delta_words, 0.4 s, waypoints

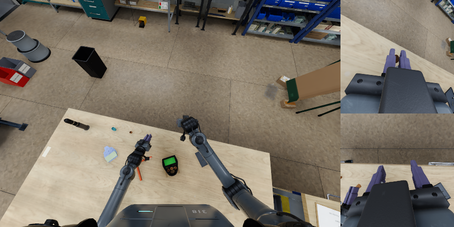R 87 744 228, -5 93 37, 100 7 -4, 62. L -160 859 149, 25 57 78, 94 -33 -6, 13. Base. Head 0 69. Camera 970, 0 93 36, 100 0 0

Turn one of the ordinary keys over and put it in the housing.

R left 47 down 11 near 43 tipaway 11 ccw 6 tipleft 9 close 35 L right 5 up 16 near 21 tipaway 8 cw 3 tipright 22 close 5 B500500500
